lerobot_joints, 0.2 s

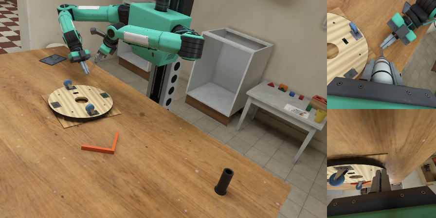R joints 71 57 -85 121 -80 47 -36, 476 -102 84, 0 71 -71, -100 0 1, 2. L joints 107 35 -102 118 -72 51 24, 474 -6 208, 0 -53 -85, -82 -49 31, 35. Torso joints 538. Base. Camera 1305 999 752, -71 -47 -52, -63 75 19
{"right_j1.pos": 71.3, "right_j2.pos": 56.6, "right_j3.pos": -85.1, "right_j4.pos": 120.9, "right_j5.pos": -79.7, "right_j6.pos": 47.0, "right_j7.pos": -36.2, "right_grip.pos": 1, "left_j1.pos": 107.1, "left_j2.pos": 35.2, "left_j3.pos": -101.5, "left_j4.pos": 118.5, "left_j5.pos": -72.4, "left_j6.pos": 50.7, "left_j7.pos": 23.7, "left_grip.pos": 32, "t1.pos": 537.5, "forward.pos": 0.0, "left.pos": 0.0, "turn_left.pos": 0.0}

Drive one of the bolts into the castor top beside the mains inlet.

{"right_j1.pos": 71.3, "right_j2.pos": 56.6, "right_j3.pos": -85.1, "right_j4.pos": 120.9, "right_j5.pos": -79.7, "right_j6.pos": 46.9, "right_j7.pos": -36.2, "right_grip.pos": 0, "left_j1.pos": 106.0, "left_j2.pos": 34.0, "left_j3.pos": -101.9, "left_j4.pos": 117.8, "left_j5.pos": -73.3, "left_j6.pos": 49.6, "left_j7.pos": 24.1, "left_grip.pos": 0, "t1.pos": 537.6, "forward.pos": -0.1, "left.pos": -0.1, "turn_left.pos": 0.0}
